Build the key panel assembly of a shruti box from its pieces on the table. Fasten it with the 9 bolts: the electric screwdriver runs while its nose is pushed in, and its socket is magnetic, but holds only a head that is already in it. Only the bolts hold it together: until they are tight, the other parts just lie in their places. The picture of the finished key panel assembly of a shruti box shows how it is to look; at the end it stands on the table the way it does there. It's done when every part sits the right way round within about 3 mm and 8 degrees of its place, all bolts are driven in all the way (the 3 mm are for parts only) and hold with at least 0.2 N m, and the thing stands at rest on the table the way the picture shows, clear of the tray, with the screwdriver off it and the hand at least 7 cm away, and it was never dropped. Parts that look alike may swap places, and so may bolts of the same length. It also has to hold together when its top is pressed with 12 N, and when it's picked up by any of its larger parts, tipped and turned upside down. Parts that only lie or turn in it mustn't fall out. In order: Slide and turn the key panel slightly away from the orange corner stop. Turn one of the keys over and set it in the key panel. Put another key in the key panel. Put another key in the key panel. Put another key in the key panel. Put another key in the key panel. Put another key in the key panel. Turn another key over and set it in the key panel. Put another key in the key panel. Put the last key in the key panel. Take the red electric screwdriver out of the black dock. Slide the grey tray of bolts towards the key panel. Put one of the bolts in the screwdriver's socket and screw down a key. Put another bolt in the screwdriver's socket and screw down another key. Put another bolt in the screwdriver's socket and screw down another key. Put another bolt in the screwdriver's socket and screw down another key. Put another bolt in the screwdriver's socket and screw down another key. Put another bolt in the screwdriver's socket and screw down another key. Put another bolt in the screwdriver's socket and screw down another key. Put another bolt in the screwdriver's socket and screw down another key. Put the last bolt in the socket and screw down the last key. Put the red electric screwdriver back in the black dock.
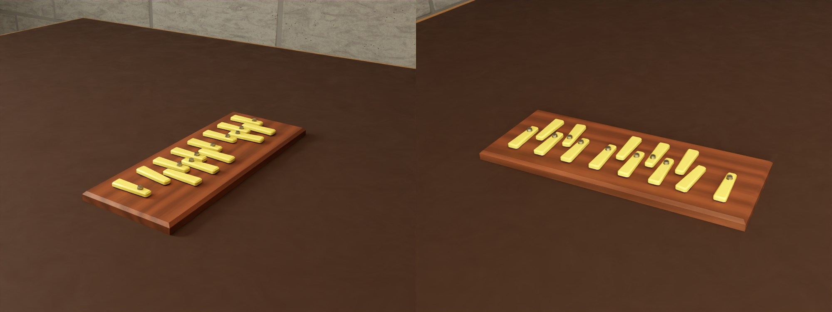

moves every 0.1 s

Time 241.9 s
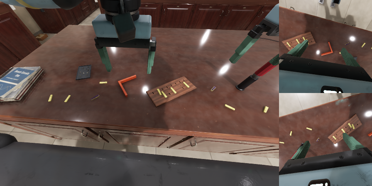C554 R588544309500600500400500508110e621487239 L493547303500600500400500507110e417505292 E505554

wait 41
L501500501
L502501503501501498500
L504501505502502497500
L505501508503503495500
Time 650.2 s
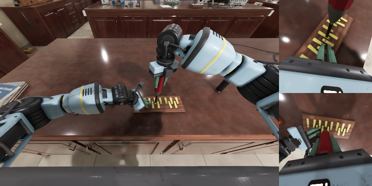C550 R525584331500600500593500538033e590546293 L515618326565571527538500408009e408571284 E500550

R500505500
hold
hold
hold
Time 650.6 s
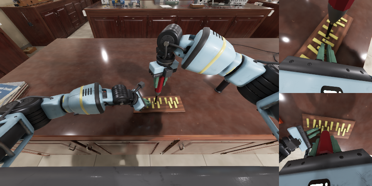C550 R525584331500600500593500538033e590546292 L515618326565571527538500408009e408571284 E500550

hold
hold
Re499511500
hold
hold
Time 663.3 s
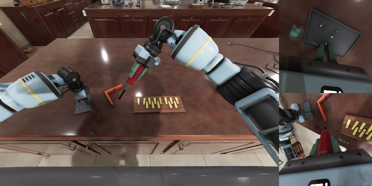C550 R494573332445581478575559531033e578550295 L418625332499600500453500588004e379562267 E500550

hold
hold
hold
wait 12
L500498500
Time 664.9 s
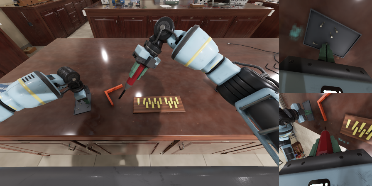C550 R494573332445581478575559531033e578550295 L418625332499600500453500588002e379562267 E500550

L500491500
L502484500501503499500
L506481499501510498500
L510483497502518496500
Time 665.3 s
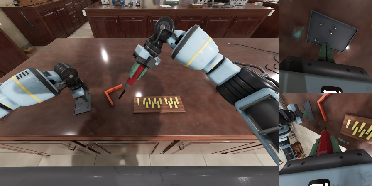C550 R494573332445581478575559531033e578550295 L420619332502600501462500592002e378560266 E500550

L514488497503525494500
L516494497504530494500
L517497496506533494500
L517499496507533494500
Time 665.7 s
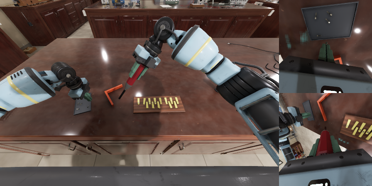C550 R494573332445581478575559531033e578550295 L426616330512599505506494600002e376560265 E500550

L517499496508533494500
L518499496509533494500
L517499496510533495500
L517499496511533496500e496499496
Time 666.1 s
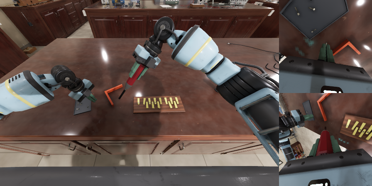C550 R494573332445581478575559531033e578550295 L434616329523597510552479583002e375561262 E500550

L517499496512532496500
L518499496512532496500
L518499496513532497500
L518499496514531497500
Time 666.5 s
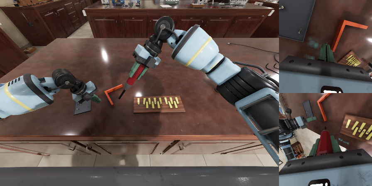C550 R494573332445581478575559531033e578550295 L442615327534593514582464544002e374562261 E500550

L517498496516531497500
L517498496516531497500
L517498496517530498500
L518498496518529498500
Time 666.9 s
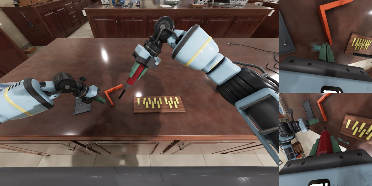C550 R494573332445581478575559531033e578550295 L449614326544588519590456494002e373563259 E500550

L517499496519529499500e498501497
L517498496519528499500
L516498496519526499500
L515498496518524500500
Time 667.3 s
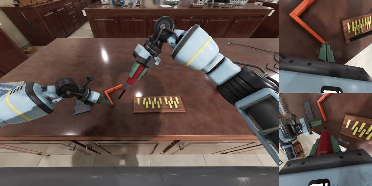C550 R494573332445581478575559531033e578550295 L457614324554581522577464448002e372564258 E500550

L514498497518522500500
L513498497517520500500
L512499497516518500500
L511499497514516500500
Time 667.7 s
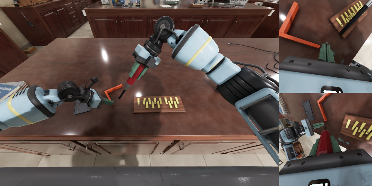C550 R494572332445581478575559531033e578550295 L462613323560576525558481421002e372566257 E500550

L511498497513514500500
L510496498512513501500
L509496499511511501500
L509495500509508500500
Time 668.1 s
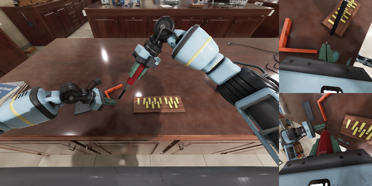C550 R494572332445581478575559531033e578550295 L466612322564572527544495410002e373567257 E500550

L508493501506505500500
L507492501503503500500
L506492501
L504494501
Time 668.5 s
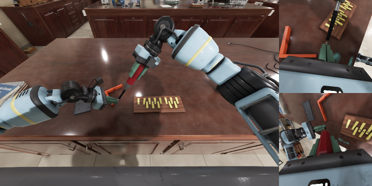C550 R494573332445581478575559531033e578550295 L469608323565571527539500408002e374567258 E500550

L501496501
hold
L500500500
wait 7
L501499500
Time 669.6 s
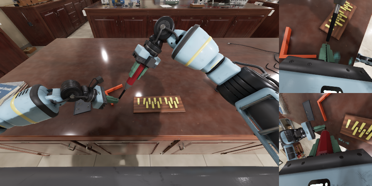C550 R494573332445581478575559531033e578550295 L469608323565571527539500408002e374567259 E500550

L503497500
L504495501
L504495502
L505494502
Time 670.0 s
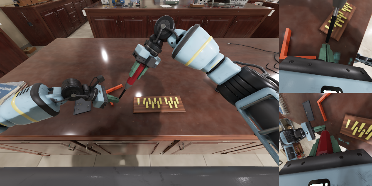C550 R494572333446581478575559531033e578550295 L471607323565571527539500408002e375567260 E500550

L506493502
L505493502
hold
hold
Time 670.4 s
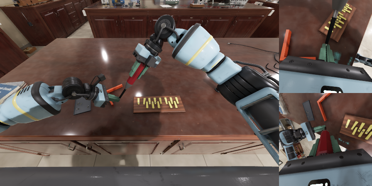C550 R494572333446581478575559531033e578550295 L472606324564572527539500408001e376567261 E500550

L503495501
L504494501
L504494501
hold
